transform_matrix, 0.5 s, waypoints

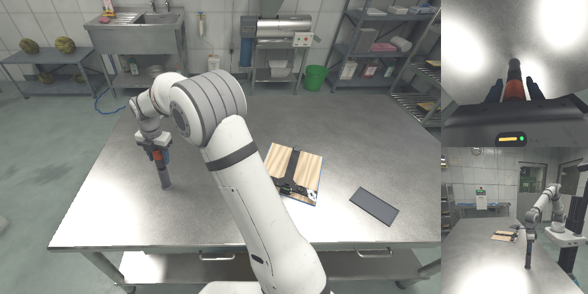R 543 380 165, -1 0 -100, -27 -96 0, 50. Base. Head 0 43. Camera 6 151 731, 73 1 -69, 1 -100 0
matrix: 0.963 -0.269 -0.005 0.543 -0.269 -0.963 0.002 0.380 -0.005 0.000 -1.000 0.165; gripper: 0.050
base: 0.000 0.000 0.000
head: 0.008 0.756

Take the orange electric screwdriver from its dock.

matrix: 0.963 -0.269 -0.004 0.543 -0.269 -0.963 0.003 0.380 -0.005 -0.002 -1.000 0.162; gripper: 0.010
